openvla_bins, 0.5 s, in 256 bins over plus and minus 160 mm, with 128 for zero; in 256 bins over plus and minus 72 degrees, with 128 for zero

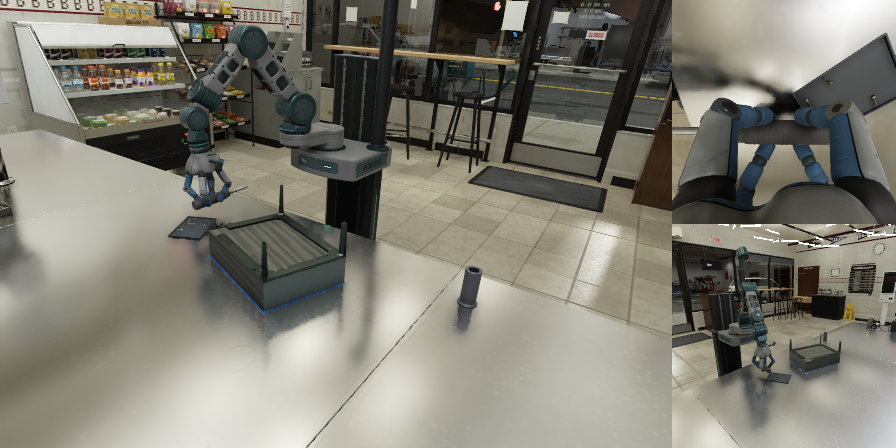R -412 -82 1434, 7 91 40, -99 10 -5, 45, tips 0 -32 155, 31 0 154, 0 32 155, -31 0 154. Base. Camera 1358, 5 -91 -41

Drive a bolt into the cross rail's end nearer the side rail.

146 136 98 121 81 101 47 128 128 128 128 129 128 128 128 128 128 129 128 128 128 128
